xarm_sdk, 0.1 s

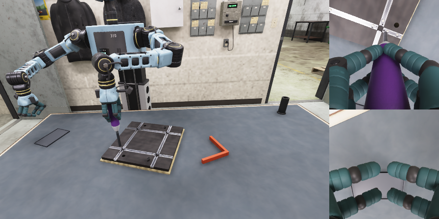R 445 -351 106, 0 0 -100, -100 8 0, 6, tips 19 -11 109, 19 11 109, -19 11 109, -19 -11 109. L 517 207 204, -2 -1 -100, 95 32 -2, 0, tips 21 7 128, 19 -9 129, -19 -10 129, -19 14 131. Base. Camera 1052 589 548, -85 -26 -46, -27 96 -5
right.set_servo_cartesian([444.9, -351.1, 105.9, 179.9, 0.1, -94.8])
right.set_gripper_position(47)
right.move_thumb(18.6, -11.3, 109.1)
right.move_index(18.6, 11.0, 108.9)
right.move_middle(-18.6, 11.0, 108.9)
right.move_ring(-18.6, -10.7, 108.9)
left.set_servo_cartesian([517.1, 207.1, 203.7, -178.8, 0.4, 108.9])
left.set_gripper_position(0)
left.move_thumb(21.2, 6.7, 128.2)
left.move_index(18.6, -9.2, 129.2)
left.move_middle(-18.6, -9.5, 129.5)
left.move_ring(-18.6, 14.2, 130.6)
base.move(0.0, 0.0, 0.0)

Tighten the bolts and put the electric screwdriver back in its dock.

right.set_servo_cartesian([444.7, -351.0, 106.0, 179.9, 0.1, -94.8])
right.move_thumb(18.6, -11.4, 109.0)
right.move_index(18.6, 11.1, 108.8)
right.move_middle(-18.6, 11.1, 108.9)
right.move_ring(-18.6, -10.8, 108.9)
left.set_servo_cartesian([522.0, 206.4, 205.1, -179.7, 0.2, 107.4])
left.move_thumb(18.9, -1.6, 124.1)
left.move_index(18.6, 8.3, 119.9)
left.move_middle(-18.6, 8.8, 119.8)
left.move_ring(-18.6, -9.0, 119.1)
base.move(0.0, 0.2, 0.0)
